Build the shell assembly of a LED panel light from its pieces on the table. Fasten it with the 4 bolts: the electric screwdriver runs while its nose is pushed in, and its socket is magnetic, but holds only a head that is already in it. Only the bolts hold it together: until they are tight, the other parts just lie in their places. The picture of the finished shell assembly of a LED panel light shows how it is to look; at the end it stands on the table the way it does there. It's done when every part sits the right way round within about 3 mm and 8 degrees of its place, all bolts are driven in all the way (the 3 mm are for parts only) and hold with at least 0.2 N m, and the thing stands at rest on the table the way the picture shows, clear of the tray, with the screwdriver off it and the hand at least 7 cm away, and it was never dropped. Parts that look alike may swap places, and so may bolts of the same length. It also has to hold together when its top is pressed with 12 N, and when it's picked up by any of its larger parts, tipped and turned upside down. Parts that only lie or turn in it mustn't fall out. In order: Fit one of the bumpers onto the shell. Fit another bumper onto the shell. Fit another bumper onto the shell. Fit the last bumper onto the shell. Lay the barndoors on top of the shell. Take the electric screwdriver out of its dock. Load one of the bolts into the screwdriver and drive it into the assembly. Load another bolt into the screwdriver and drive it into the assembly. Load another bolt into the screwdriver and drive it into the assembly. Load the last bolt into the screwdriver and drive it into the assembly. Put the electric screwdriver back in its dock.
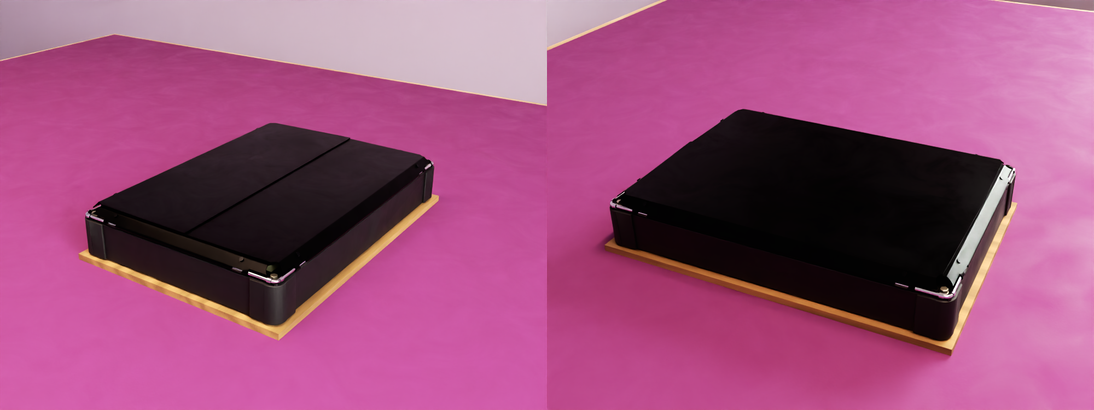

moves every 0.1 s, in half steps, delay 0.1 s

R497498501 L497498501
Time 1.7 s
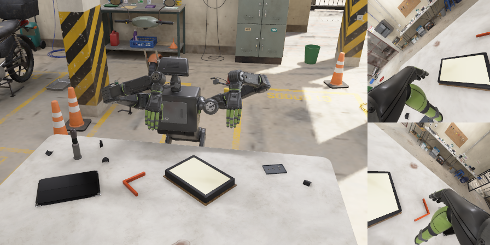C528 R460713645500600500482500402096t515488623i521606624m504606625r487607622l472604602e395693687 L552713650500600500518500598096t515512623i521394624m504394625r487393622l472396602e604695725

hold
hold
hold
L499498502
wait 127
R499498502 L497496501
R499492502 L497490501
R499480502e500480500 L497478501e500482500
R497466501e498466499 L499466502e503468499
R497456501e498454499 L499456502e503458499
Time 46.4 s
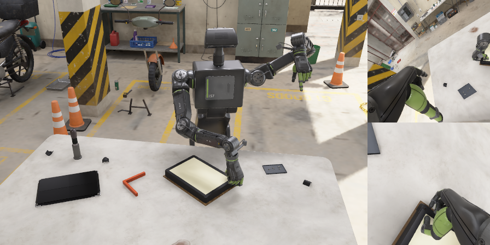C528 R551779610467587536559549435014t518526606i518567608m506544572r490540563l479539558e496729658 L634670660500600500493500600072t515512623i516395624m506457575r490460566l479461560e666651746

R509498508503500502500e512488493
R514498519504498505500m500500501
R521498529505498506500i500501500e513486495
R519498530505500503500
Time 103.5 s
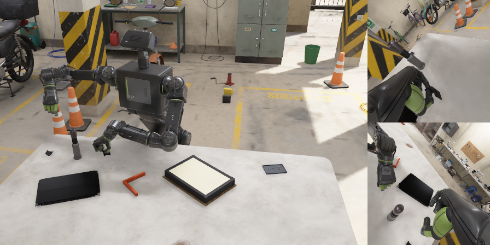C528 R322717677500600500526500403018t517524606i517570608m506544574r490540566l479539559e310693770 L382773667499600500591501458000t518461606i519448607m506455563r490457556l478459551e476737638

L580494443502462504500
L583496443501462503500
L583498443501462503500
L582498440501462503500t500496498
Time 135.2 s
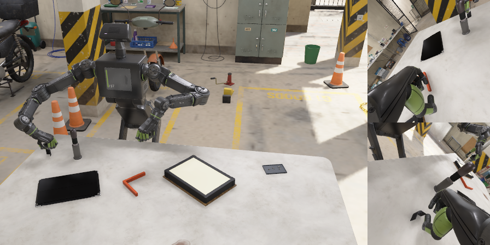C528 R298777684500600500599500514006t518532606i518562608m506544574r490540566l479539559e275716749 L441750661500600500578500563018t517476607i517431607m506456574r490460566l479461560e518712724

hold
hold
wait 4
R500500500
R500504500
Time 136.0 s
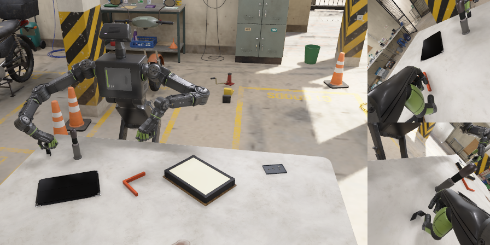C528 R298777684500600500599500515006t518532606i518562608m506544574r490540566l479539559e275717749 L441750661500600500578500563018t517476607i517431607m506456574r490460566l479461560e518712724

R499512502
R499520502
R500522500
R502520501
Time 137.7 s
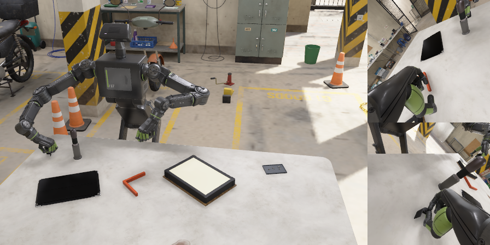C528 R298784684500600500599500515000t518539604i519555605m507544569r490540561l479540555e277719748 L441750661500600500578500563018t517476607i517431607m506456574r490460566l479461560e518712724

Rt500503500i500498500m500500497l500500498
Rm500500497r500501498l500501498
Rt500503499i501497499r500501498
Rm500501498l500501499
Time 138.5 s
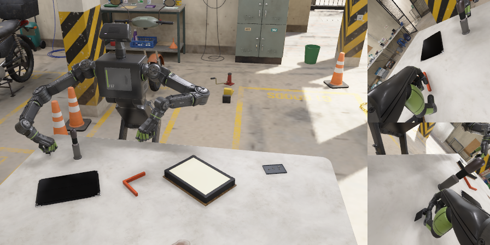C528 R298782684500600500599500515000t518541605i520554606m507545563r490542557l478542551e276719749 L441750661500600500578500563018t517476607i517431607m506456574r490460566l479461560e518712724

R502460501
R502462501t501504498
R502474501i501496498
hold
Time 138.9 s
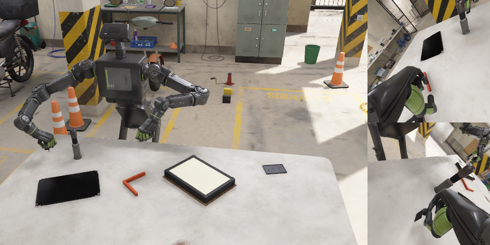C528 R298775684500600500599500515000t518540605i519554607m507545563r490543556l478542551e275716749 L441750661500600500578500563018t517476607i517431607m506456574r490460566l479461560e518712724

hold
hold
hold
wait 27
R501498503500502500500
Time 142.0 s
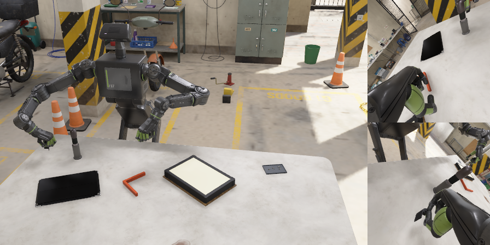C528 R298774684500600500599500515000t518540605i520553607m507545563r490543556l478542551e275716749 L441750661500600500578500563018t517476607i517431607m506456574r490460566l479461560e518712724

R493494503500508500500
R486490503500516500500
R475482505500530500500
R462474506498544499500
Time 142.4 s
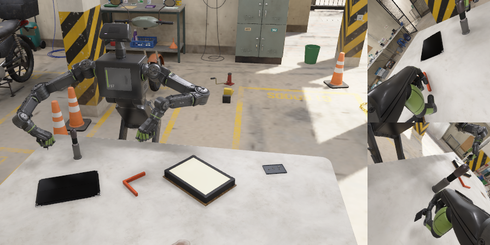C528 R296772684500600500600500506000t518540605i520553607m507545563r490543556l478542551e274715751 L441750661500600500578500563018t517476607i517431607m506456574r490460566l479461560e518712724

R453468504498552499500t501504499
R452468506500556500500
R451466505500558500500i500496497e477468552
R451466505500558500500t501505498
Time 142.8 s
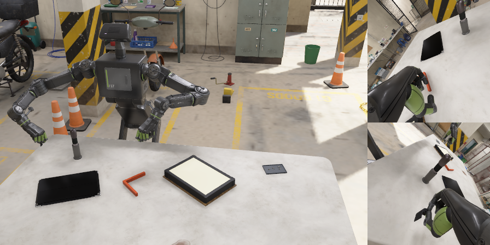C528 R286766685500600500594500467000t518541606i519553607m507545563r490543556l478542551e269711761 L441750661500600500578500563018t517476607i517431607m506456574r490460566l479461560e518712724

R452466503500558500500
R452468503500558500500
R453468504497558501500t501504498
R455470506497558501500
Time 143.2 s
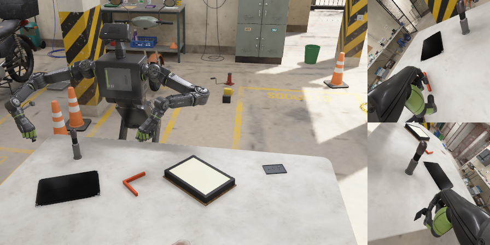C528 R275759685500600500572500430000t518541606i519554607m507545563r490543556l478542551e265705772 L441750661500600500578500563018t517476607i517431607m506456574r490460566l479461560e518712724

R457476507499558502500
R461480505499558502500
R468490505497558501500
R472498505497558501500
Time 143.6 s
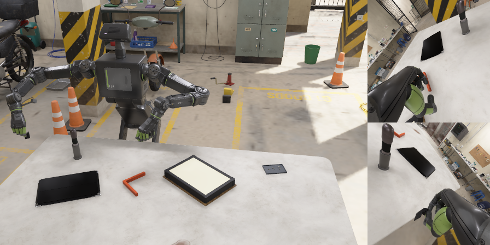C528 R266755686499600499535499407000t518541606i519554607m507545563r490543556l478542551e264698781 L441750661500600500578500563018t517476607i517431607m506456574r490460566l479461560e518712724

R473500504497558501500
R474500502496558502500
R474500502496560502500
R474500502497560501500
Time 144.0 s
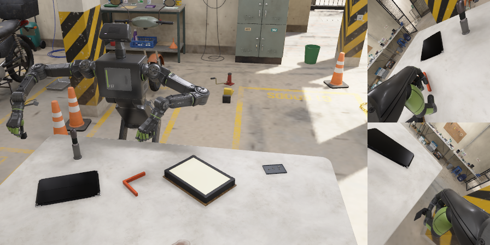C528 R260756686498600498493497400000t518541606i519554607m507545563r490543556l478542551e264695786 L441750661500600500578500563018t517476607i517431607m506456574r490460566l479461560e518712724

R473500504496560502500
R475500505496560502500
R473500504496558502500
R474500502496558502500
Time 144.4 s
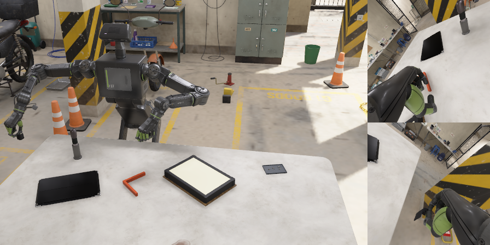C528 R253756687496600497451495413000t518541606i519554607m507545563r490543556l478542551e264695786 L441750661500600500578500563018t517476607i517431607m506456574r490460566l479461560e518712724

R474502502497558501500
R473502504497560501500e503518468
R473502504496560502500
R474502502496558502500
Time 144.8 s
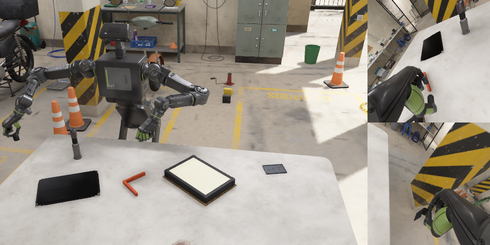C528 R247757687494600496419493442000t518541606i519554607m507545563r490543556l478542551e264699781 L441750661500600500578500563018t517476607i517431607m506456574r490460566l479461560e518712724

R476504503499558502500
R476500503499558502500
R476500503498556503500
R476500503496552502500
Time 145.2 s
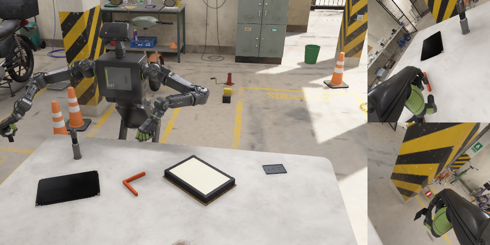C528 R242758688491600498402491482000t518541606i519554607m507545563r490543556l478542551e266705772 L441750661500600500578500563018t517476607i517431607m506456574r490460566l479461560e518711724

R483500503497540501500e509512462
R489498502500528500500
R493498503502516501500
hold
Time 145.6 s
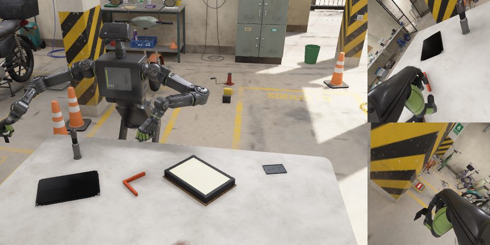C528 R238758688491600499401491509000t518541606i519554607m507545563r490543556l478542551e268708764 L441750661500600500578500563018t517476607i517431607m506456574r490460566l479461560e518711724

hold
Ri501496498
hold
hold
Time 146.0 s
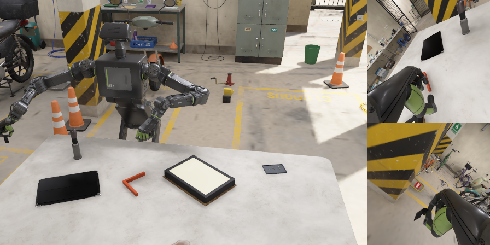C528 R238758688490599500401490510000t518541606i519554607m507545563r490543556l478542551e268709763 L441750661500600500578500563018t517476607i517431607m506456574r490460566l479461560e518711724

B501503502
B504509507
B507516512
B509522516
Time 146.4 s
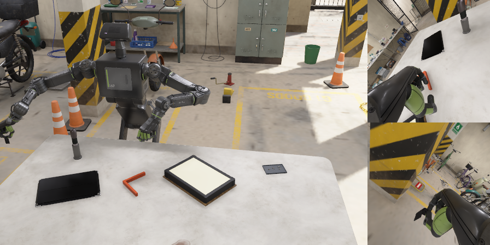C528 R240759685490600499401491509000t519541606i519553607m507545563r490543556l478542551e270709761 L444750661501600499577500564018t517476607i517431607m506456574r490460566l479461560e520711724

B511528520
B513534525
B515540530
B517545534
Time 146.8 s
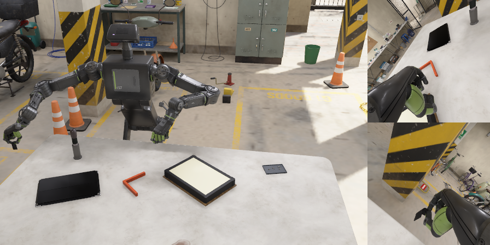C528 R259758667490600499401490502000t519541606i519553607m507545563r490543556l478542551e282709746 L465750656500600500573500569018t517476607i517431607m506456574r490460566l479461560e533711725

B519549537
B521554540
B522558542
B523561545
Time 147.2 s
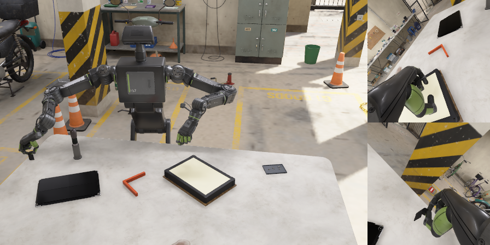C528 R293759639490600498401490491000t519541606i519553607m507545563r490543556l478542551e305709722 L498750652500600500564500577018t517476607i517431607m506456574r490460566l479461560e558711728

B523563547
B524566549
B525568550
B525568550
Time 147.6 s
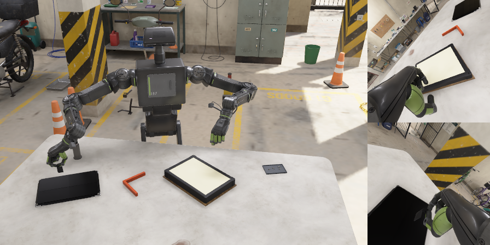C528 R341759611491600496403490477000t519541606i519553607m507545563r490543556l478542551e340709695 L542750654500600500553500585018t517476607i517431607m506456574r490460566l479461560e589711737

B525568550
B525569551
B525568550
B524566549
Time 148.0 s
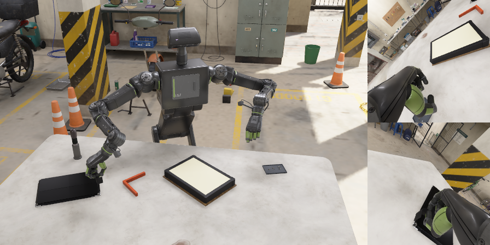C528 R394759589491600495408490462000t519541606i519553607m507545563r490543556l478542551e380709672 L587750661500600500539500592018t517476607i517431607m506456574r490460566l479461560e621711751

B523563547
B522560545
R498498503498500499500 B521557542
B520553539
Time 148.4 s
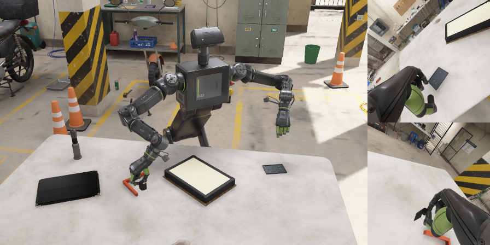C528 R446758576492599494414490450000t519541606i519553607m507545563r490543556l478542551e421709656 L627750674500600500526500597018t517476607i517431607m506456574r490460566l479461560e648711768

B519548536
R497498501 B517543532
B515538528
B512532524
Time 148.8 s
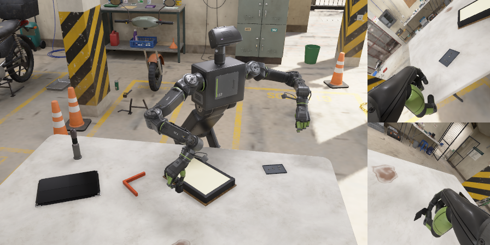C528 R486758571493599493420490441000t519541606i519553607m507545563r490543556l478542551e455709648 L655750688500600500516500599018t517476607i517431607m506456574r490460566l479461560e667711784

B510526519
B508520515
B506514510
B503507506
